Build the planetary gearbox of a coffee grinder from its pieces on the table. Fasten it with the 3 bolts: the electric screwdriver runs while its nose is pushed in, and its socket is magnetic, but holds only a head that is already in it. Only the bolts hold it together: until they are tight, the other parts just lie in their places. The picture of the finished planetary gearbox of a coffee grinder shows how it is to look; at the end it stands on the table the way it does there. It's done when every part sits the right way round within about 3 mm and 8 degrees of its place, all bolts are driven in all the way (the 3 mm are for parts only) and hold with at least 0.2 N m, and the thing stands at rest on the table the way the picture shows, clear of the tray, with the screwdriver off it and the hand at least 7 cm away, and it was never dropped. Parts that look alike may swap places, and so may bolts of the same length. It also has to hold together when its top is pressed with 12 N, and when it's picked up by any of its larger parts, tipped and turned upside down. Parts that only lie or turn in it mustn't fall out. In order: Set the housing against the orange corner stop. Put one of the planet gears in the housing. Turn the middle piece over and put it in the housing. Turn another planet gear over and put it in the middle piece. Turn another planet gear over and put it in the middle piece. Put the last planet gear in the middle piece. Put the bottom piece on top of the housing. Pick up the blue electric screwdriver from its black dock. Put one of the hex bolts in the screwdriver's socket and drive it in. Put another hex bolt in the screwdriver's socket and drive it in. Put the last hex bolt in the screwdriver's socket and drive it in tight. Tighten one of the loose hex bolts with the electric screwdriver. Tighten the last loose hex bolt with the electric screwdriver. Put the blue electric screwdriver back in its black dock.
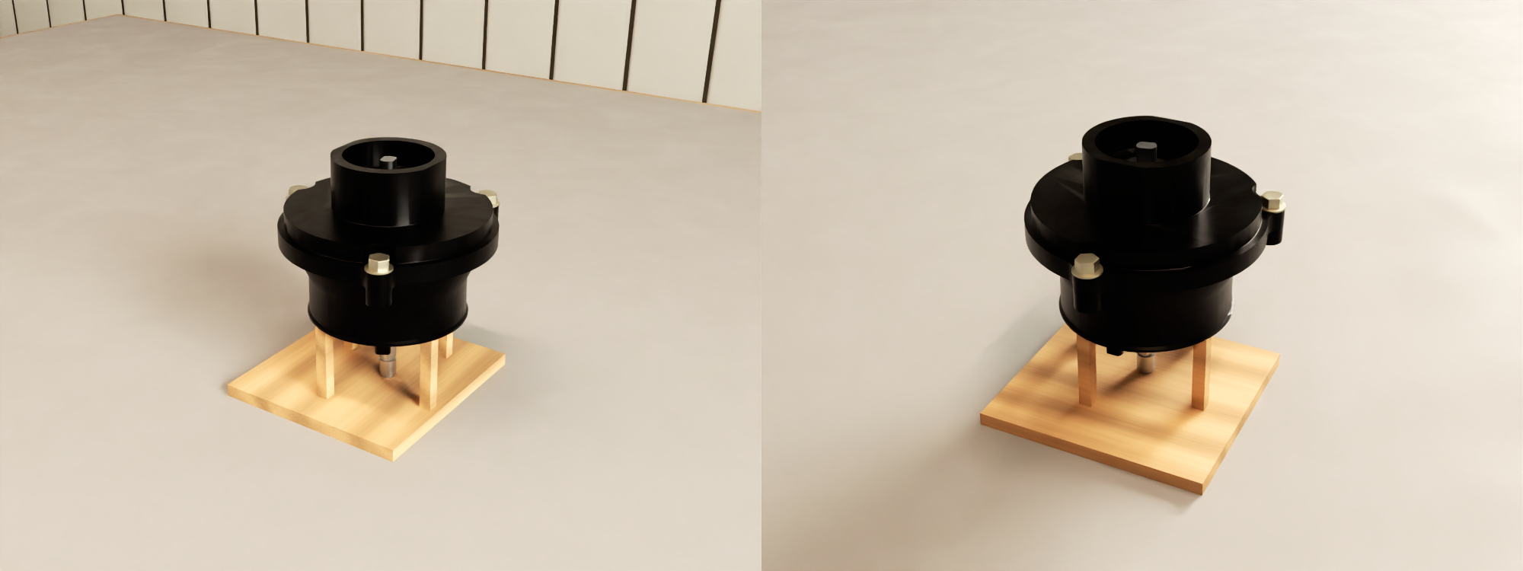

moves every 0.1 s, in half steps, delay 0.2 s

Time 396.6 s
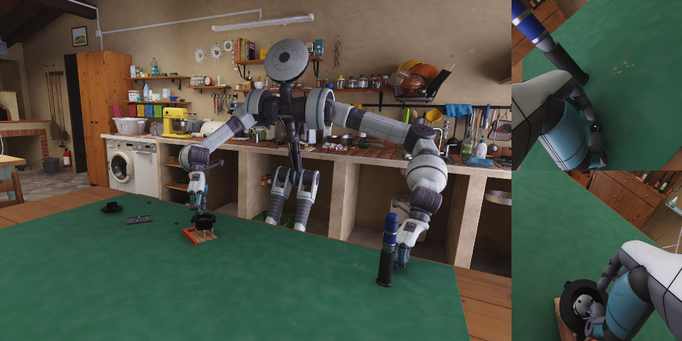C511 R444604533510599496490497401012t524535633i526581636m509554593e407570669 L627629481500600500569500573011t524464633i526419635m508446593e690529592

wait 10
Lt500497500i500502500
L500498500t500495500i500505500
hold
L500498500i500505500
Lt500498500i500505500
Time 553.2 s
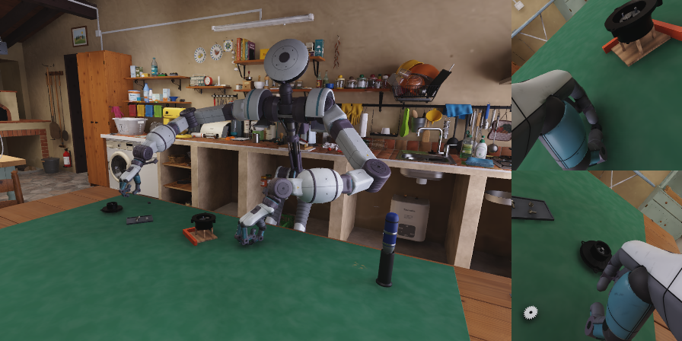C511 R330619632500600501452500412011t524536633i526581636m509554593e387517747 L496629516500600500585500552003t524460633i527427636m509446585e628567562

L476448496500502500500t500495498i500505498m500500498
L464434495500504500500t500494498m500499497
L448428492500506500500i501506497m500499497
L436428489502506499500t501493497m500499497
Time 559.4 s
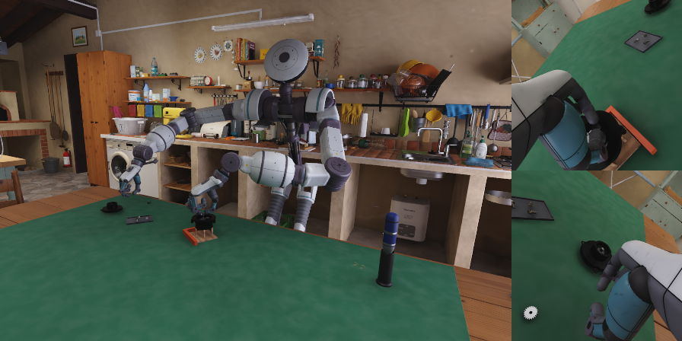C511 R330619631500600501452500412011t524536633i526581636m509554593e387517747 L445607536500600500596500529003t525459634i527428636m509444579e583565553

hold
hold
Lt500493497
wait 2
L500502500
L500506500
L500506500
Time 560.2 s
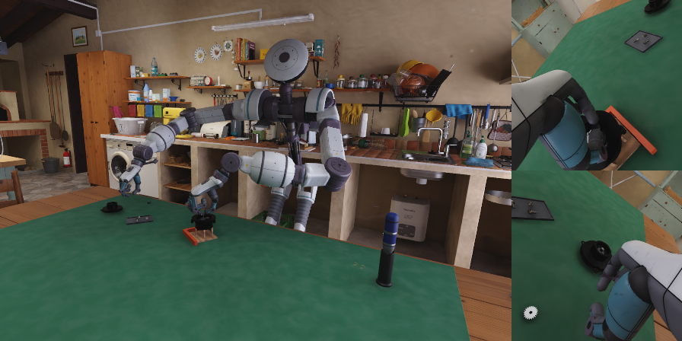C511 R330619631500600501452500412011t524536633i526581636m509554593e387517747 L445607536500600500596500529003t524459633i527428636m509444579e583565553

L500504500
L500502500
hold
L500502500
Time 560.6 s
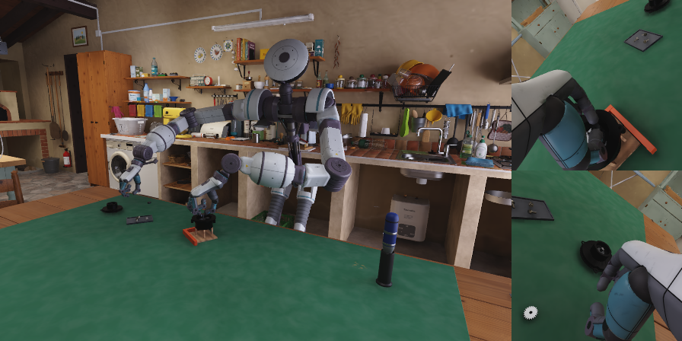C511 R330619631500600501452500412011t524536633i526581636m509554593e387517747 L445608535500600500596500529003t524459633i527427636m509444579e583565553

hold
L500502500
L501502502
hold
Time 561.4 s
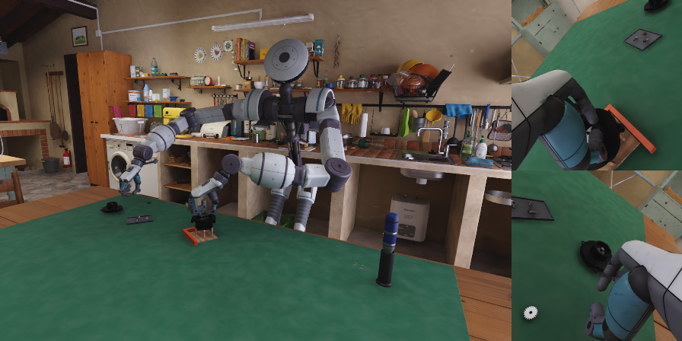C511 R330619631500600501452500412011t524536633i526581636m509554593e387517747 L445609535500600500596500529003t524459633i527428636m509444579e583566554

L500504500
L500504500
L500504500
L500504500
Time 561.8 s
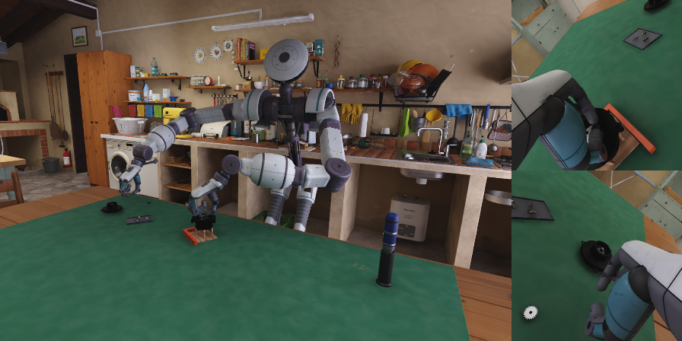C511 R330619631500600501452500412011t524536633i526581636m509554593e387517747 L445609536500600500596500529003t524459633i527427636m509444579e584566554

Li501506498
L500500500
hold
Li501506497
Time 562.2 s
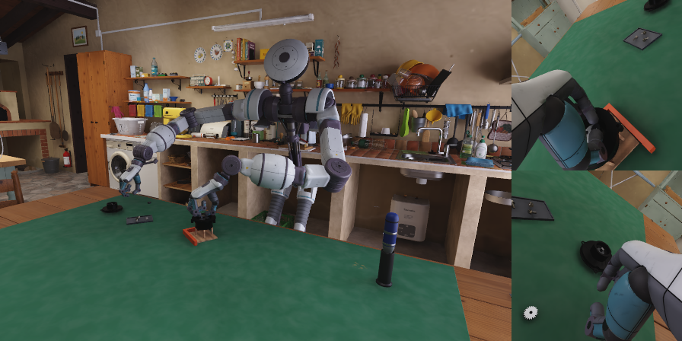C511 R330619632500600501452500412011t524536633i526581636m509554593e387517747 L445610536500600500596500529003t524459634i527428636m509444579e584566554

hold
hold
hold
hold
hold
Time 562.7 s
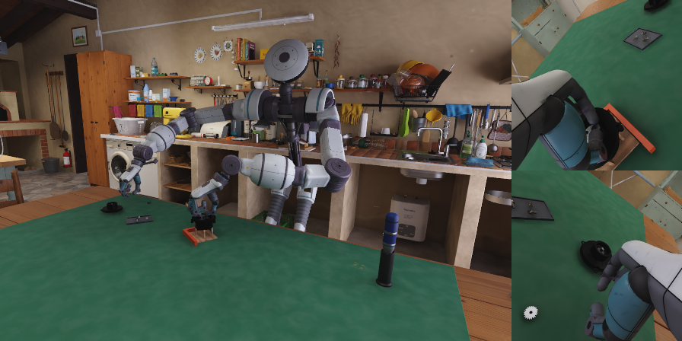C511 R330619631500600501452500412011t524536633i526581636m509554593e387517747 L445610536500600500596500529003t524459634i527428636m509444579e584566554

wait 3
Lt501496498i501504498
Lt500499500i500501500
Lt500501500i500499500
hold
Lt500502500i500498500
Li500498500
Lt500504500i499495500
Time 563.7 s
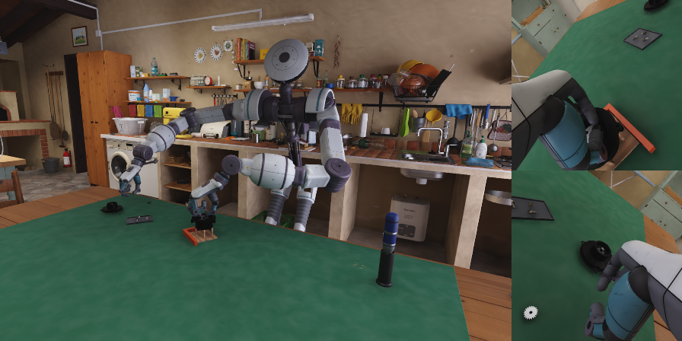C511 R330619631500600501452500412011t524536633i526581636m509554593e387517747 L445610536500600500596500529003t524460634i527427636m509444579e584566554

Li499493500
Lt500502500
Li499494501
Li499494502
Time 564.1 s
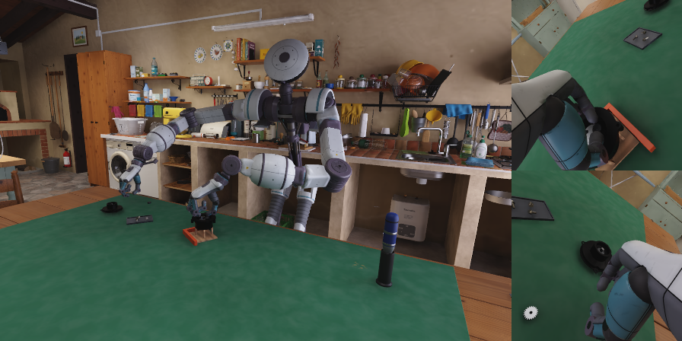C511 R330619631500600501452500412011t524536633i526581636m509554593e387517747 L446610535500600500596500529009t524464634i527424635m509444579e584566554

hold
L497498500
L496490501
L497478502i500495502
L497462502i500497502m500500501
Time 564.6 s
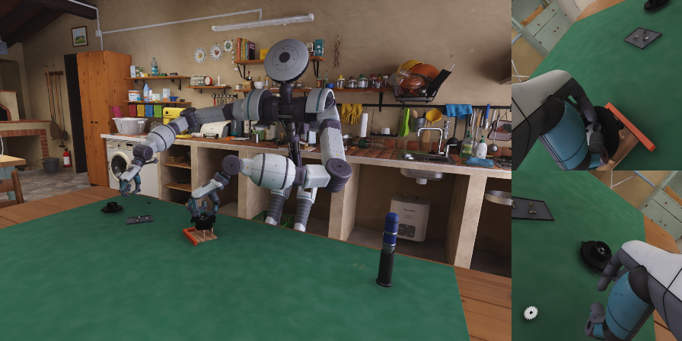C511 R330619631500600501452500412011t524536633i526581636m509554593e387517747 L446610535500600500596500529010t524464634i526422635m509444579e584566554

L500460500t500499500i500501500m500501506
L502474499i500503499m500500507
L502492499i500503498m500500507
Lm500500507
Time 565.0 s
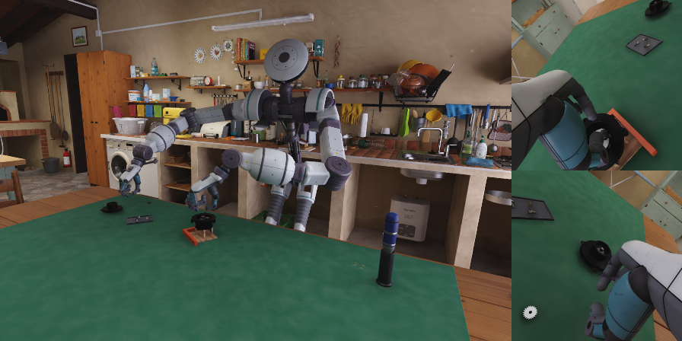C511 R329619632500600500452500412011t524536633i526581636m509554593e387517747 L445602536500600500596500529011t524464634i526418637m509445582e583564552

Lm500501506
Lm500501505
hold
hold
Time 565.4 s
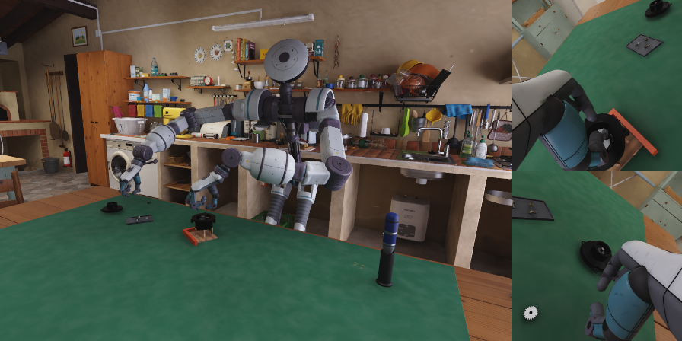C511 R330619631500600501452500412011t524536633i526581636m509554593e387517747 L446602536500600500596500529009t524463634i526421635m509446591e583564552

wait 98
R508500501 L506494495
R521502501 L517488492t500501500i500499500
R541506504 L535482483500498500500t500505500i500495500
R559508505 L553478474500496500500t500509501i499492500
R571510506 L570474463500494500500t500511501i499490500
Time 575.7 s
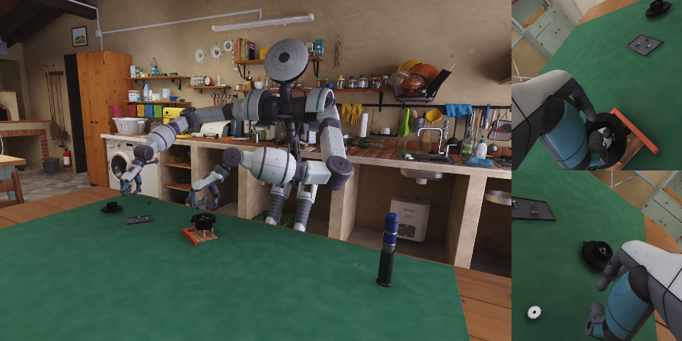C511 R331619632500600500452500412011t524536633i526581636m509554593e387516748 L447601535500600500596500529009t524463634i526421635m509446593e585563552

R573514506 L584472455500494500500t500511502i498489502e575478490
R565518505 L587474453500494500500t498510506i498490507
R549522505 L586474451502494499500i498493507
R530526502 L587476453502494499500t498503504
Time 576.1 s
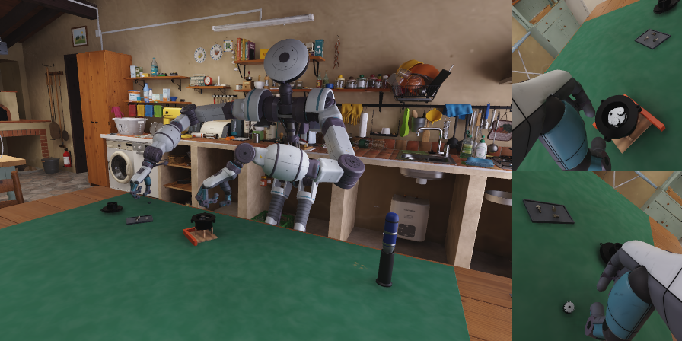C511 R345622633499600500452500412011t524536633i526581636m509554593e388512751 L461596527500600500595500532025t524474635i525410636m509446593e598560550

R516528501 L589474451500492500500t499501502
R504520499 L587474453500492500500t500501502e575470502
R500512500 L587476453502494499500
R500506500 L588476454502494499500
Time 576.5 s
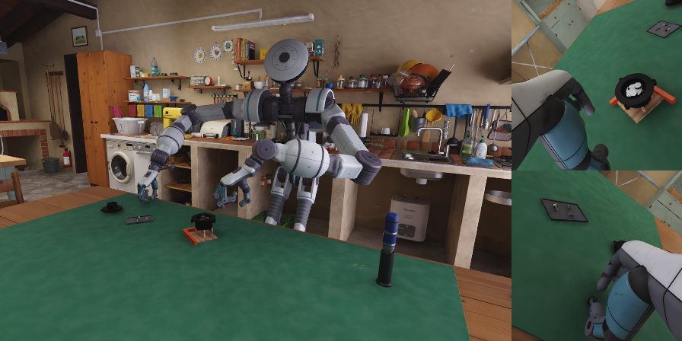C511 R353627633500600500452500412011t524536633i526581636m509554593e388513751 L480590517500600500593500537035t522480640i523403643m509446593e614556550

R500504500 L591478454502492499500
L590476453500492500500
L589474451500494500500
L589474451502494499500e563462512
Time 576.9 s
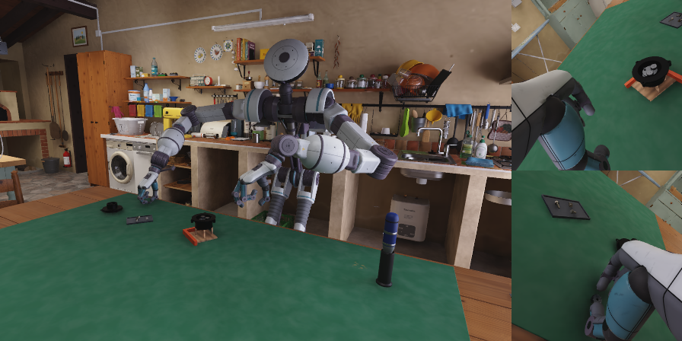C511 R353629633500600500452500412011t524536633i526581636m509554593e388514751 L499585507500600500591500542036t522481642i523403643m509446593e630549551

L590474450502492499500
L590474450500492500500
L588476454500494500500
L590474453500494500500
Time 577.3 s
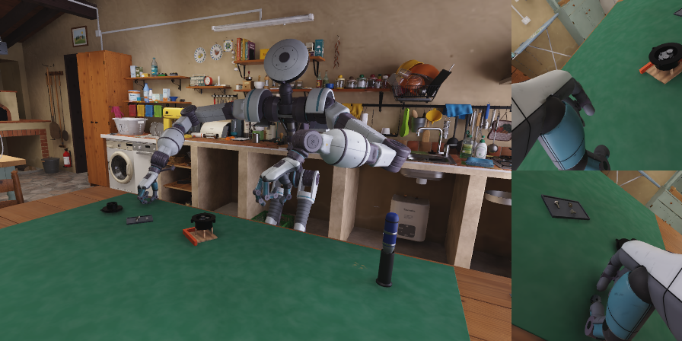C511 R353628633500600500452500412011t524536633i526581636m509554593e388514751 L515580498500600500589500546036t522481642i523403643m509446593e643542554

L590474450500492500500
L589474451502492499500
L586476454502494499500e539466515
L587476453500494500500
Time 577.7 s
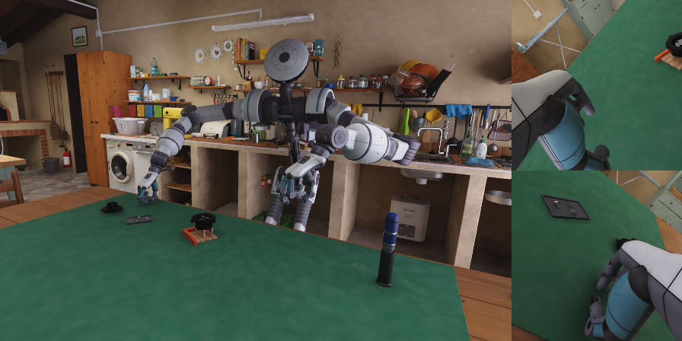C511 R353629633500600500452500412011t524536633i526581636m509554593e388514751 L537574486499600500586501551036t522481642i523403643m509446593e655536559

L590474450499492498500
L589474451499492498500
L586476454500492500500
L587478455500494500500
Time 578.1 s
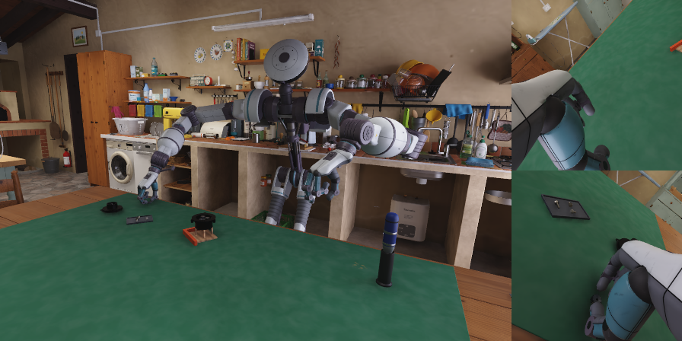C511 R353629633500600500452500412011t524536633i526581636m509554593e388514751 L556569476500600500584500555036t522481642i523403643m509446593e663529562

L592476452500494500500
L592474452500492500500e517474509
L587474453500492500500
L587474453499492498500
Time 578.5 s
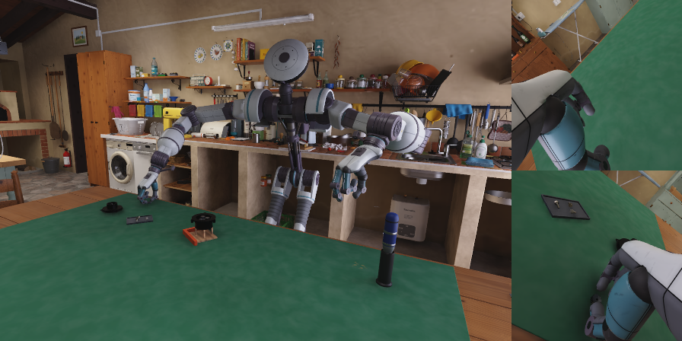C511 R353629633500600500452500412011t524536633i526581636m509554593e388514751 L574563465499600500581501559036t522481642i523403643m509446593e668525565

L589478451500494497500
L583476453499494498500
L571478460500494500500
L554484471
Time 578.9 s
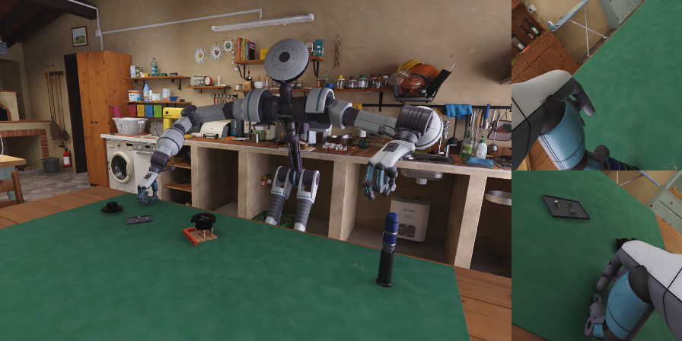C511 R353629633500600500452500412011t524536633i526581636m509554593e388514751 L593558455499600500577500563036t522481642i523403643m509446593e670521566

L538488481499496498500
L518496491
L506498498
hold
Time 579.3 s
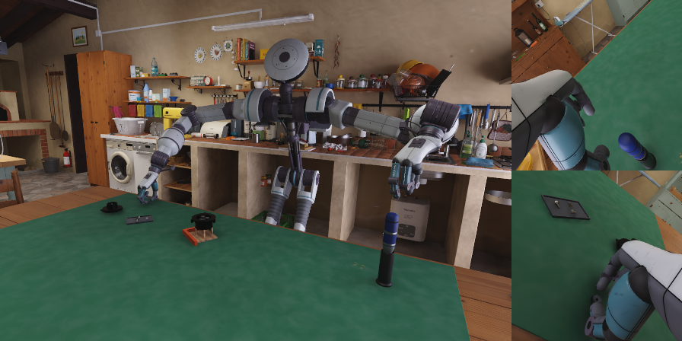C511 R353628633500600500452500412011t524536633i526581636m509554593e388514751 L605555448499600501576501565036t522481642i523403643m509446593e669520565

hold
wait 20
R500502500
hold
R501504502
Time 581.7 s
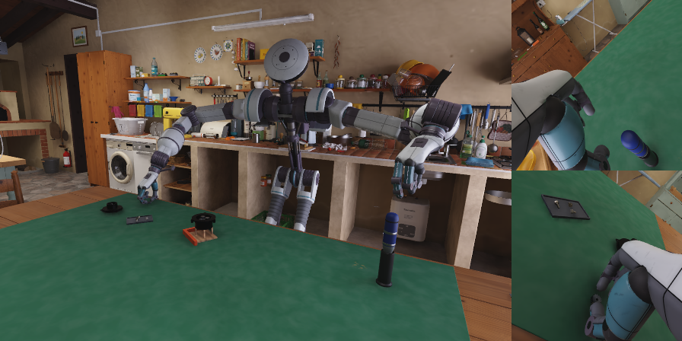C511 R353629633500600500452500412011t524536633i526581636m509554593e388514750 L606554448500600500575500566036t522481642i523403643m509446593e669520565

hold
R502504499
hold
R500504500
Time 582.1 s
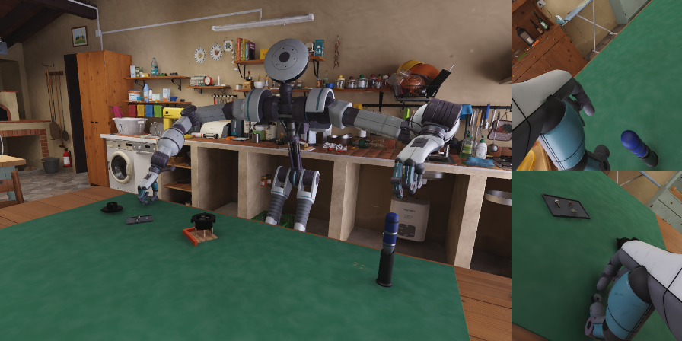C511 R353629633500600500452500412011t524536633i526581636m509554593e388514750 L606554448500600500575500566036t522481642i523403643m509446593e669520565

R498504501
hold
R500504500
R500500500
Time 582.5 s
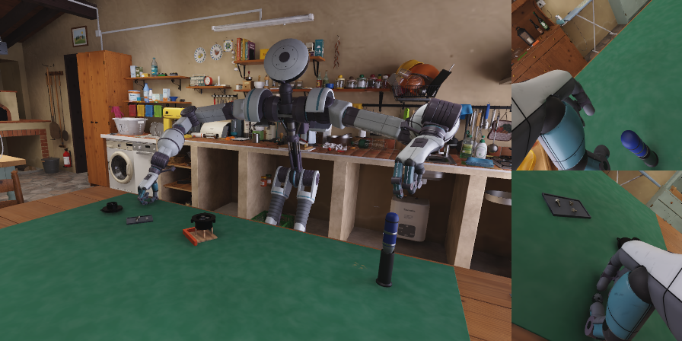C511 R353630633500600500452500412011t524536633i526580636m509554593e388515750 L606554448500600500575500566036t522481642i523403643m509446593e669520565

hold
Ri500501500
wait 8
Rt500503500i500497500
R500498500t500504500i500495500
Rt500504500
R500498500i501495500
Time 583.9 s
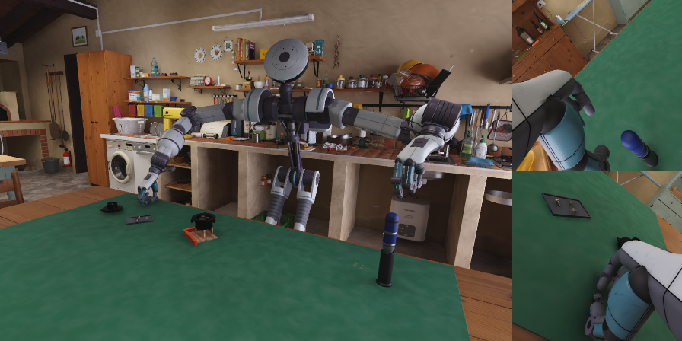C511 R353630633500600500452500412010t524537633i526580635m509554593e388515750 L606554448500600500575500566036t522481642i523403643m509446593e669520565

Ri501495500
Rt500502500i501495500
Rt500499500i499500500
Rt500500499i500499499m500500499
